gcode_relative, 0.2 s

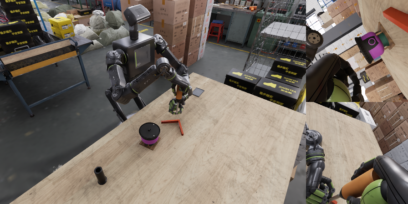R 536 -141 302, 0 1 -100, 61 79 1, 28, tips 15 24 124, 23 67 126, 6 67 125, -10 43 56, -21 41 51. L 538 -151 142, 69 -71 -14, 71 70 -3, 0, tips 18 -39 106, 19 -52 108, 6 -45 64, -10 -42 58, -22 -42 52. Base. Camera 950 -818 884, -52 57 -64, 74 67 -1

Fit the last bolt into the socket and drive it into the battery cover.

T1 G91 G1 X0.1 Y-1.4 Z-0.1 A0.0 B0.0 C3.7 S13.1
